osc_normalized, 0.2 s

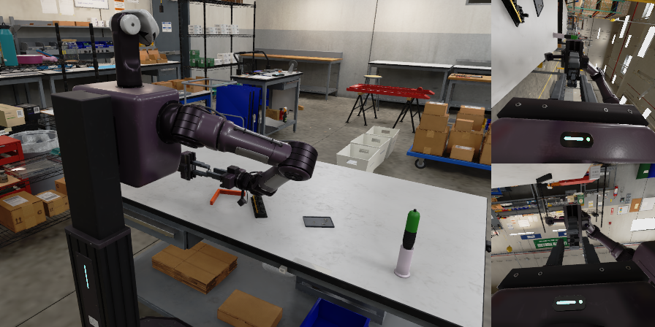R 379 -51 188, -1 100 1, -100 -1 0, 33. L 377 -19 189, 1 -100 -1, 0 -1 100, 25. Base. Camera -655 -864 719, 79 51 -35, 55 -84 2

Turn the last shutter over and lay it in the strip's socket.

[-0.001, 0.040, 0.003, 0.010, -0.001, 0.010, 0.40, 0.000, 0.000, 0.000, 0.000, 0.000, 0.000, 0.77, 0.000, 0.000, 0.000]
